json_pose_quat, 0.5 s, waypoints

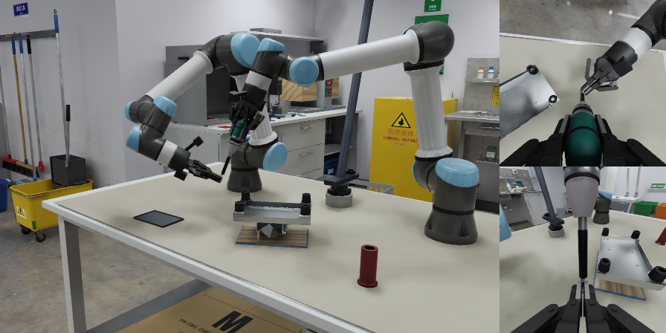R 453 -208 159, -63 63 -46, 71 71 0, 2. L 396 -152 307, 26 -26 -93, -5 -97 25, 35. Camera 1437 778 503, -74 -63 -22, -65 76 0
{"right": {"position": [0.453, -0.208, 0.159], "rotation": [0.479, -0.327, -0.790, -0.198], "gripper": 0.002}, "left": {"position": [0.396, -0.152, 0.307], "rotation": [0.129, 0.982, -0.006, 0.135], "gripper": 0.035}}

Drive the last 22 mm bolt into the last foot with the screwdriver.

{"right": {"gripper": 0.000}, "left": {"position": [0.397, -0.151, 0.303], "rotation": [0.145, 0.976, 0.108, 0.119], "gripper": 0.025}}
